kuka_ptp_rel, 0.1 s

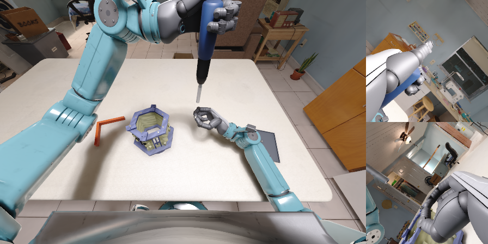R joints 11 17 -15 104 113 -48 9, 437 -38 161, -25 95 20, 97 25 2, 0, tips 18 40 106, 19 53 107, 6 45 63. L joints 71 14 -38 102 114 -57 57, 391 -79 458, -77 -64 2, -64 77 1, 0, tips 66 -94 80, 22 -47 81, 5 -41 77. Torso joints 242. Base. Head 0 55. Camera 167 0 525, 57 0 -82, 0 -100 0

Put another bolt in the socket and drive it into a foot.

R: PTP_REL {A1 -0.05, A2 0.00, A3 -0.03, A4 0.10, A5 -0.06, A6 0.06, A7 0.05}
